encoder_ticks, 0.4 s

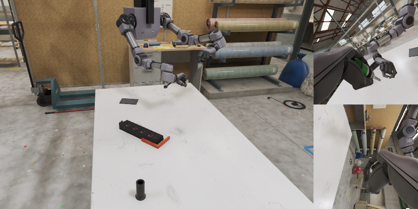R joints 36 0 60 71 -90 -139, 609 -42 209, 52 63 -57, -63 74 24, 0, tips 15 40 108, 21 51 110, 5 45 63, -12 43 56, -28 41 50. L joints 63 -2 45 64 -102 -74, 647 46 384, -6 -44 -90, 8 89 -44, 29, tips 15 -20 124, 22 -64 125, 5 -63 124, -12 -43 56, -28 -40 51. Torso joints 563. Base. Camera 1635 -1267 831, -67 59 -45, 66 75 2
2455,2043,2735,2857,1029,464,0,15,40,108,21,51,110,5,45,63,-12,43,56,-28,41,50,2767,2020,2563,2779,889,1203,29,15,-20,124,22,-64,125,5,-63,124,-12,-43,56,-28,-40,51,563,0,0,2048

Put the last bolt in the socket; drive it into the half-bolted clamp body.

2536,2015,2641,2866,1058,420,0,17,45,105,21,46,106,5,45,63,-12,43,57,-28,41,50,2769,2020,2562,2779,889,1203,14,18,-52,114,21,-48,119,4,-50,118,-12,-43,56,-27,-40,51,563,0,0,2048
